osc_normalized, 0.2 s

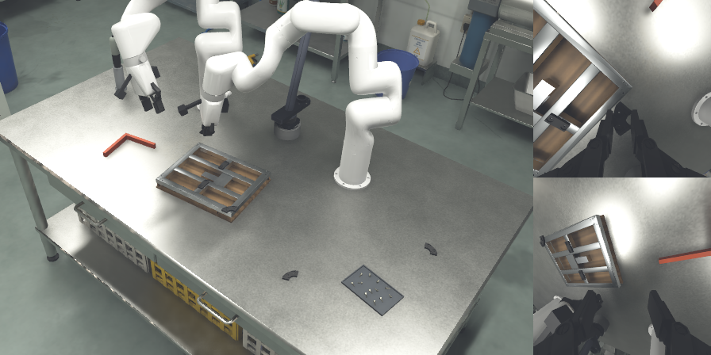R 408 -262 966, 0 37 -93, -12 -92 -37, 68. L 299 -121 889, -1 -22 -98, -59 -79 18, 23. Camera 1370 960 1989, -60 -46 -66, -63 78 3

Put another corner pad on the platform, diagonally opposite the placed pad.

[-0.028, -0.119, -0.052, -0.306, -0.053, 0.227, -0.54, -0.093, -0.059, -0.103, 0.230, -0.020, -0.012, 0.67]
